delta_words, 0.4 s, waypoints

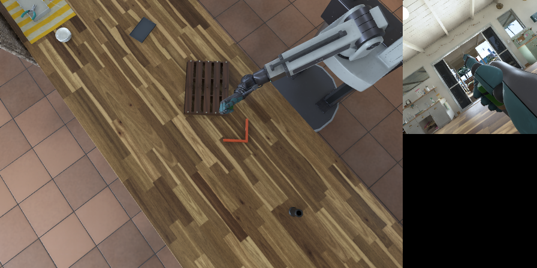R 110 1204 327, -5 4 -100, -93 -37 3, 0, tips 66 95 79, 21 36 76, 5 33 74, -11 33 74, -28 39 74. Base. Camera 1434, -2 98 21, 100 2 0

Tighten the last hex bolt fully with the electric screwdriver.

R left 10 up 14 away 20 tipnear 7 tipright 11 open 1t498501500i500499493m500501493r500500493l500500498 B500500500
